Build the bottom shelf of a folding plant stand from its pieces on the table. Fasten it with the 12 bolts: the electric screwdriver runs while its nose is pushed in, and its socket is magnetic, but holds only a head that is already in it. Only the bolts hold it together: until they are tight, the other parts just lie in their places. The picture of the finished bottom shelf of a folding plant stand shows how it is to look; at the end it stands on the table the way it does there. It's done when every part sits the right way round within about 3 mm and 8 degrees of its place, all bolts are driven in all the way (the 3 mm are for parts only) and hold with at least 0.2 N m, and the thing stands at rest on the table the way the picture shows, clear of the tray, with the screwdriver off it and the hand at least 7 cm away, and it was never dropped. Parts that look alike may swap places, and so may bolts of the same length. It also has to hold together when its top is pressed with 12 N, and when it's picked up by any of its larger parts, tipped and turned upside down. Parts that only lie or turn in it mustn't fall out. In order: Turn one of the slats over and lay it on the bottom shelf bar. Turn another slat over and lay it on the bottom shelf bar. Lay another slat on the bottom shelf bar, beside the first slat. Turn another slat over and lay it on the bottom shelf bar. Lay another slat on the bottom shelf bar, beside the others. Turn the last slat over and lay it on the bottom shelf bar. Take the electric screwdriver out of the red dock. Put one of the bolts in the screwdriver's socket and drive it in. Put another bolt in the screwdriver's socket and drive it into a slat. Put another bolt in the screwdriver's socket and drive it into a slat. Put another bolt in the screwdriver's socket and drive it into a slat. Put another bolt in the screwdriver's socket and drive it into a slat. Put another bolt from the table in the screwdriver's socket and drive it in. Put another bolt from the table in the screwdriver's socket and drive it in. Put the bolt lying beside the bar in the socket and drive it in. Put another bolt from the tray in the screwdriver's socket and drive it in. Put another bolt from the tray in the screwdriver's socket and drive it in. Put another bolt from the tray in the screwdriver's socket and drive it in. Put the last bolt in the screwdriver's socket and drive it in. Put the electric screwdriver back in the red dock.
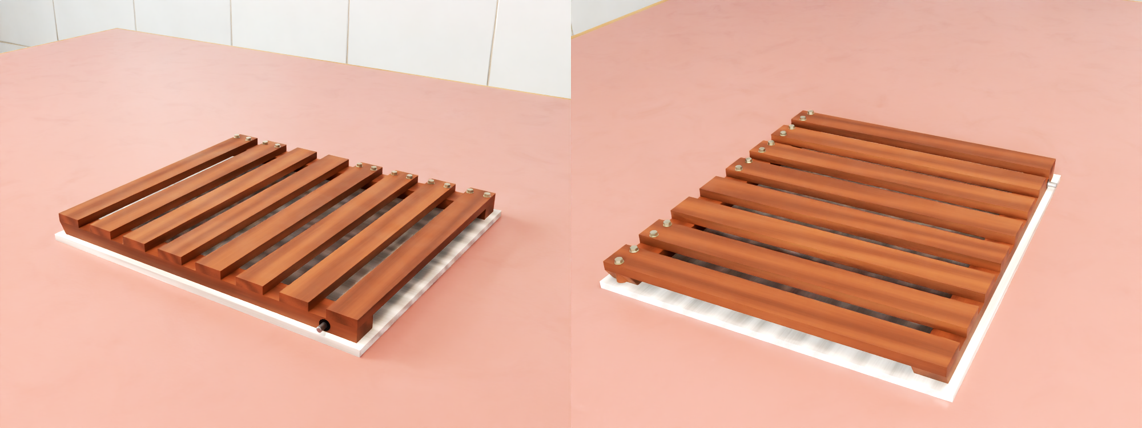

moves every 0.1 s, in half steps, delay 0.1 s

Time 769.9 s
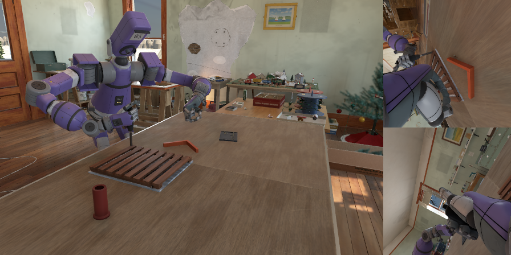C516 R437572556551473582584492446000t568595579i521535578m505530566r489530565e329555545 L506590571535546418593471523000t518459607i519447608m507455563r490457556e508559687

hold
hold
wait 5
R500498500
R500494500
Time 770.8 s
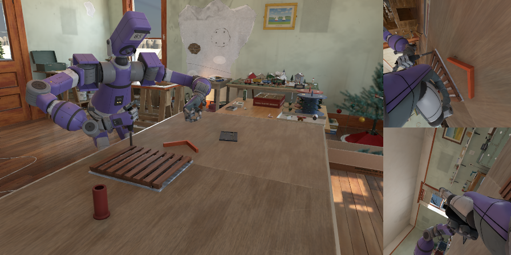C516 R436571556550473582584492446000t568595579i521535578m505530566r489530565e329555545 L506590571535546418593471523000t518459607i519447608m507455563r490457556e508559687

R500494498
hold
hold
hold
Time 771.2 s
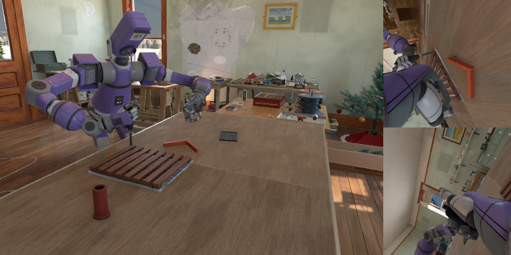C516 R437570555550472582584493446000t567594579i521535578m505530566r489530565e329555545 L506590571535546418593471523000t518459607i519447608m507455563r490457556e508559687

hold
hold
hold
hold
hold
hold
hold
hold
hold
hold
hold
hold
hold
hold
hold
hold
Lt503485490
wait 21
R500490502
R500478502
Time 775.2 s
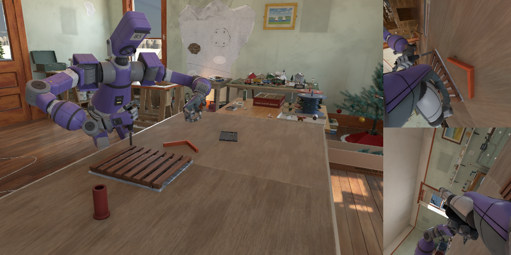C516 R437570555550472582584493446000t567594579i521535578m505530566r489530565e329555545 L506590571535546418593471523000t518459607i519447608m507455563r490457556e508559687

R508458501500500500500
R518438501502500500500
R544436501506500496500
R572446504508500495500
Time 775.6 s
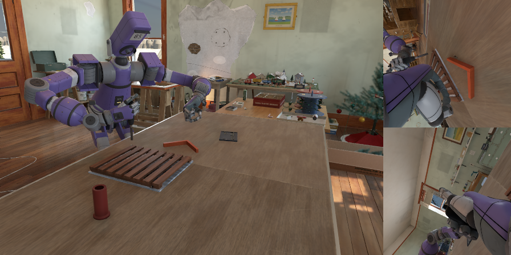C516 R438562555550471582584493446000t567595579i521535578m505530566r489530565e328552544 L506590571535546418593471523000t518459607i519447608m507455563r490457556e508559687

R588460505510500495500
R592460505512502495500e579510484
R590460503513502493500
R590458503513502493500
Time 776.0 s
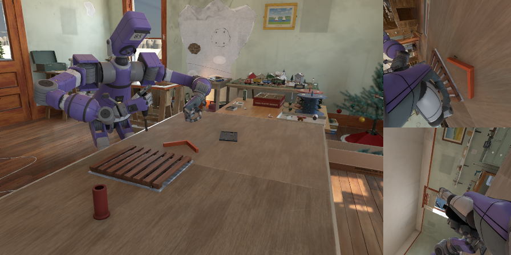C516 R455552556548463579584494446000t567595579i521535578m505530566r489530565e342553541 L506590571535546418593471523000t518459607i519447608m507455563r490457556e508559687

R592460503512502495500
R590460503512502495500
R590460503512502495500
R590460505512504495500e589504513
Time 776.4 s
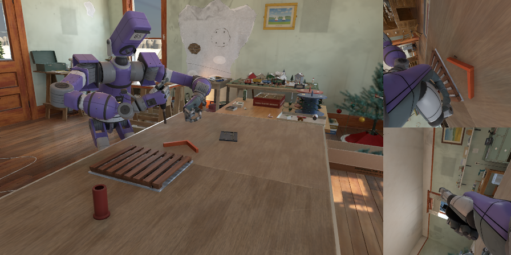C516 R474543557546453575584494445000t567595579i521535578m505530566r489530565e361556540 L506590571535546418593471523000t518459607i519447608m507455563r490457556e508559687

R590462503512504495500
R592462501513502493500
R592462499513502493500
R590460499512502495500
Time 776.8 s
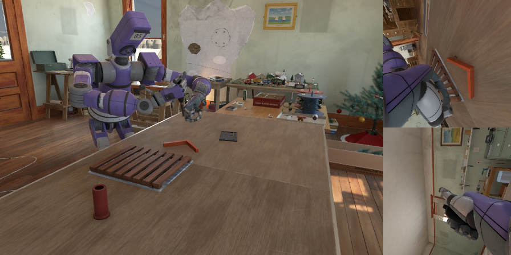C516 R494534557544444570583495444000t567595579i521535578m505530566r489530565e380556544 L506590571535546418593471523000t518459607i519447608m507455563r490457556e508559687

R582468504512502497500
R573484510510504497500 Li503515488
R555506512506504496500
R535528515
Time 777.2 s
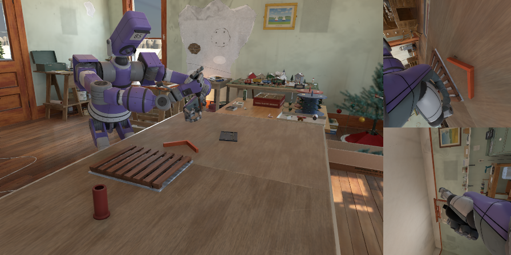C516 R509528557542438566583497444000t567595579i521535578m505530566r489530565e399554554 L506590571535546418593471523000t518459607i519447608m507455563r490457556e508559687

R519536515
R509532515
R503520508502500500500
R502508504
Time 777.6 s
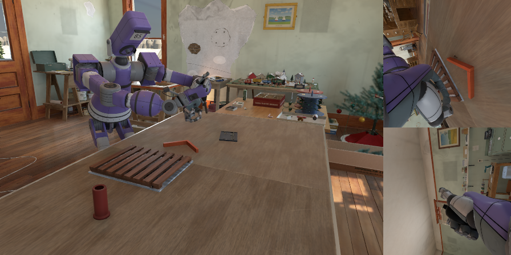C516 R516534561542436564582497443000t567595579i521535578m505530566r489530565e405558559 L506590571535546418593471523000t518459607i519447608m507455563r490457556e508559687

hold
hold
hold
hold
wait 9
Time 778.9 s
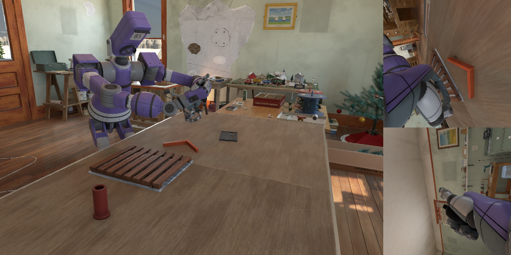C516 R516535561542435563582497443000t567595579i521535578m505530566r489530565e406558560 L506590571535546418593471523000t518459607i519447608m507455563r490457556e508559687

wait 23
Lt504485491
hold
hold
hold
hold
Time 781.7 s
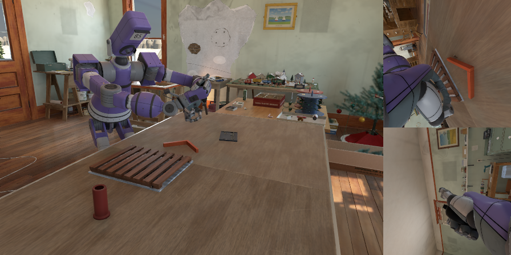C516 R516535561542435563582497443000t567595579i521535578m505530566r489530565e406558560 L506590571535546418593471523000t520459607i519447608m507455563r490457556e508559687

hold
hold
hold
Lt502485490
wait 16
Lt501485491
hold
hold
hold
hold
hold
hold
hold
hold
hold
hold
L502500498
L512498497
L525494494
